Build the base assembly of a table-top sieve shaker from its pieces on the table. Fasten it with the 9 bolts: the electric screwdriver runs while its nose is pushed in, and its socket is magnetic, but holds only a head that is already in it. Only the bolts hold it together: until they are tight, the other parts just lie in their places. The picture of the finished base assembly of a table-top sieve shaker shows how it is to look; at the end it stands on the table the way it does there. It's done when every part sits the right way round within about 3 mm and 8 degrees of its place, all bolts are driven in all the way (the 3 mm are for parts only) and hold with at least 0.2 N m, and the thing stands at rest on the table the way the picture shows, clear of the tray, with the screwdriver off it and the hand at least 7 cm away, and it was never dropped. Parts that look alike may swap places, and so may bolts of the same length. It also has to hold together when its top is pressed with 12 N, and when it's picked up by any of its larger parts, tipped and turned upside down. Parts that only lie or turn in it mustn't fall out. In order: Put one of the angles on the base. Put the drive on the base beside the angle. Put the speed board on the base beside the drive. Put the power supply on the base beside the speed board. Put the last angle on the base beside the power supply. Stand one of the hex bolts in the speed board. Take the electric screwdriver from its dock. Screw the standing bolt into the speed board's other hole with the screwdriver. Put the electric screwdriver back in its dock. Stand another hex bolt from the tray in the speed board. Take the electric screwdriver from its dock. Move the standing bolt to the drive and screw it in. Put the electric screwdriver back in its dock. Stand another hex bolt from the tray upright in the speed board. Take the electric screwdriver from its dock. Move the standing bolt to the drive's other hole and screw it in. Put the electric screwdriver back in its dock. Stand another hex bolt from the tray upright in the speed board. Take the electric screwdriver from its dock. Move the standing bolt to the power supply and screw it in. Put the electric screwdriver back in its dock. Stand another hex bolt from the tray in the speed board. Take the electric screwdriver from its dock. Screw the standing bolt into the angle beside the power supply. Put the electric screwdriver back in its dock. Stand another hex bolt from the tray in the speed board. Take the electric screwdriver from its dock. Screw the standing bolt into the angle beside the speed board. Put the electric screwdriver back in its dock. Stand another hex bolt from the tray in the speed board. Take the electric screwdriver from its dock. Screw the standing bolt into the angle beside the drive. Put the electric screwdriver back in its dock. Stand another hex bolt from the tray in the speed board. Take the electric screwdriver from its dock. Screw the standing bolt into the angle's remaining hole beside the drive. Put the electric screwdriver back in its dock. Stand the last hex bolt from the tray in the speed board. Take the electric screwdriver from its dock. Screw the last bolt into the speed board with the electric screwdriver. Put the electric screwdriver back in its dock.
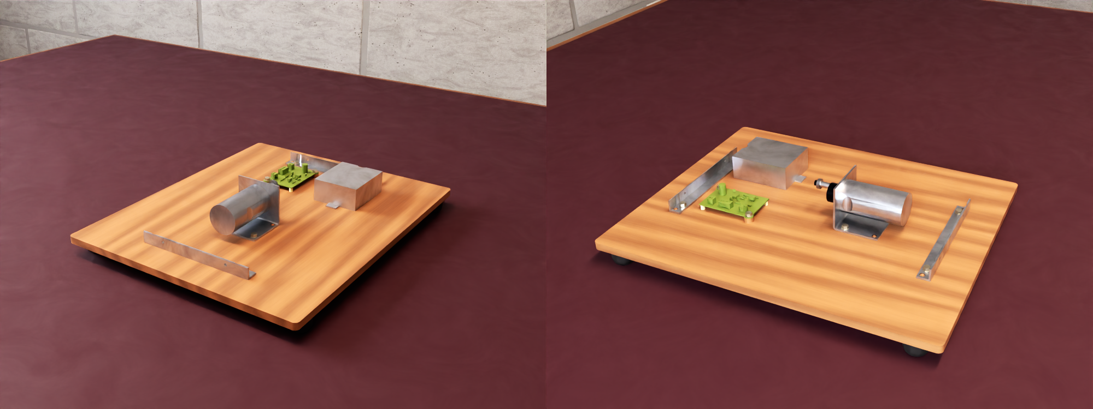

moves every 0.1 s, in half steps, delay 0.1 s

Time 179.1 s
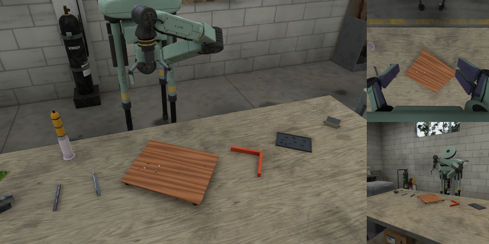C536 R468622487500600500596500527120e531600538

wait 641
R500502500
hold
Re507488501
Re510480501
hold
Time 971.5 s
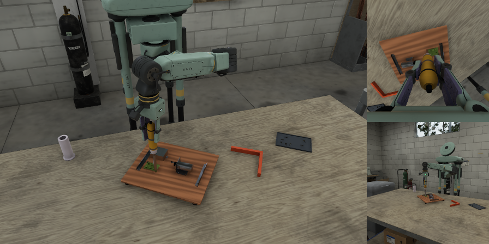C536 R472645432497600502416497554029e539602491

R508466498
R517458497
R535458494
R553466493
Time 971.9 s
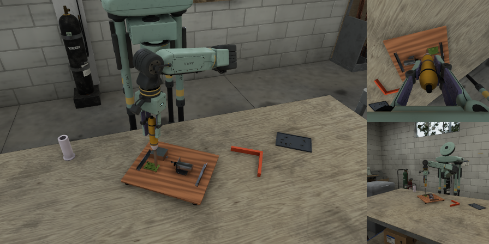C536 R477637431497600502416497554029e539599493

R567480492
R568496491499500498500
R560516492e516498528
R544530493e513488527
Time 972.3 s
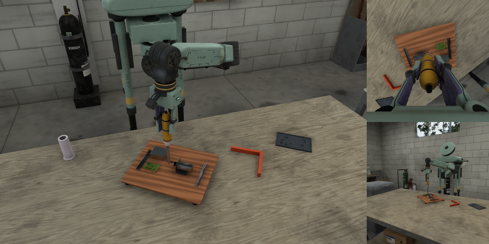C536 R489635429497600501416497554029e542599499

R524534498
R510532501
R500526500
R499516498
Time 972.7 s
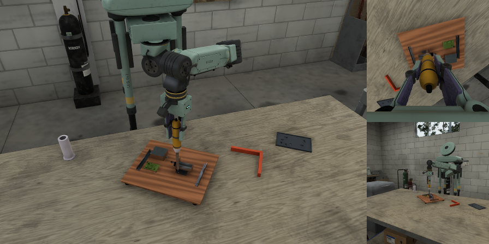C536 R494643428498600501416497554029e544600501

hold
R500500500
hold
hold
hold
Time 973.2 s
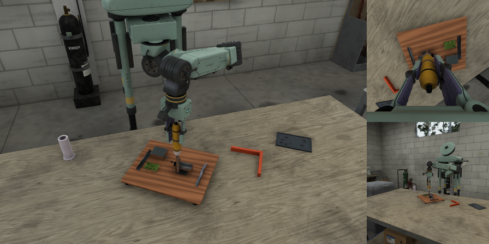C536 R494644428498600501416498554029e545601501

hold
hold
hold
hold
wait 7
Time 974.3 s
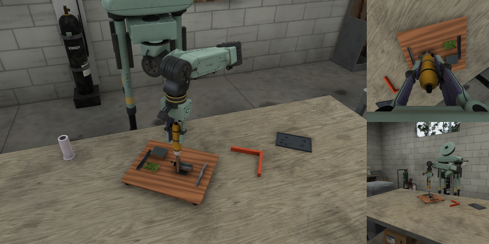C536 R494644428498600501416498554029e545601501

hold
hold
hold
hold
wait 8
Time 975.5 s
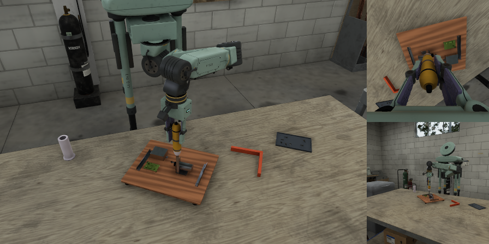C536 R494644428498600501416498554029e545601501

hold
hold
hold
hold
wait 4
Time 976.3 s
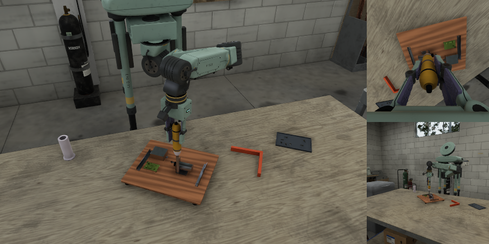C536 R494644428498600501416498554029e545601501

hold
hold
hold
hold
hold
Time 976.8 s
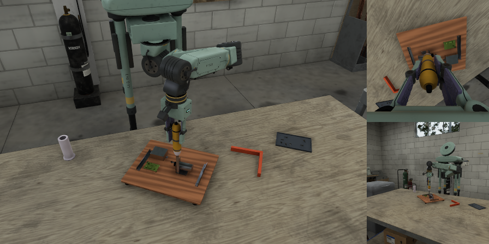C536 R494644428498600501416498554029e545601501

hold
hold
hold
hold
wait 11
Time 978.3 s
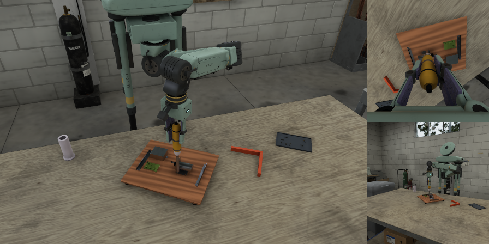C536 R494644428498600501416498554029e545601501

hold
hold
hold
hold
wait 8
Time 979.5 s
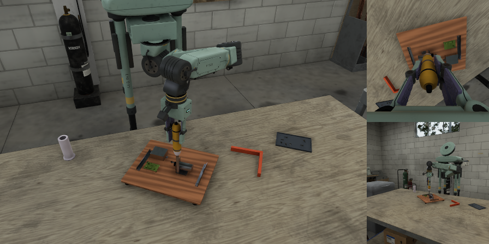C536 R494644428498600501416498554029e545601501

hold
hold
hold
hold
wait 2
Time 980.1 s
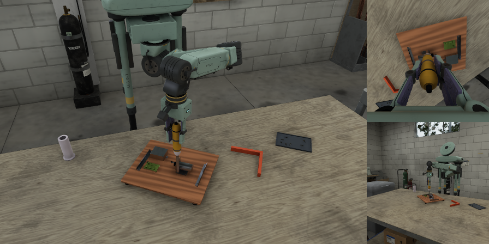C536 R494644428498600501416498554029e545601501

hold
hold
hold
hold
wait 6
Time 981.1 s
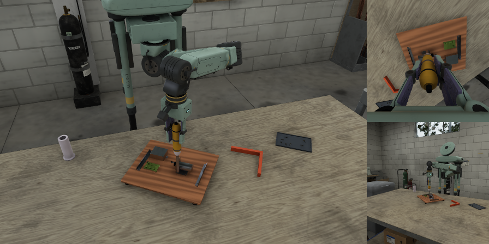C536 R494644428498600501416498554029e545601501

hold
hold
hold
hold
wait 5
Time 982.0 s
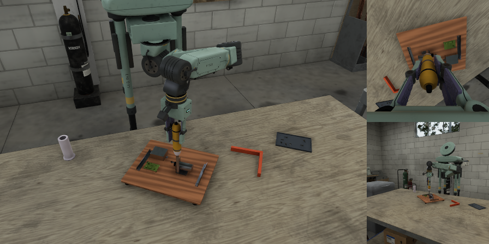C536 R494644428498600501416498554029e545601501

hold
hold
hold
hold
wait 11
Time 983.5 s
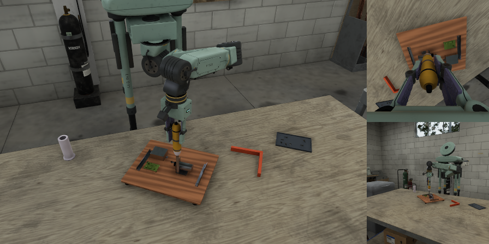C536 R494644428498600501416498554029e545601501

hold
hold
R500500504
R501502511
R502504512
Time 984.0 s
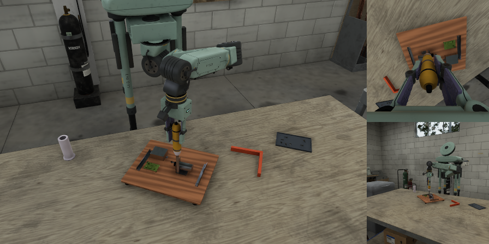C536 R494644429498600501416498554029e545601502

R500502509
R499502503
hold
hold
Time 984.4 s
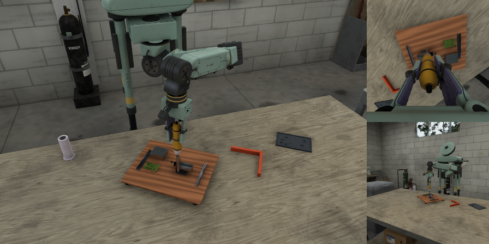C536 R494645430498600501416498554029e546601502

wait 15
R501498502
hold
R499498503
hold
hold
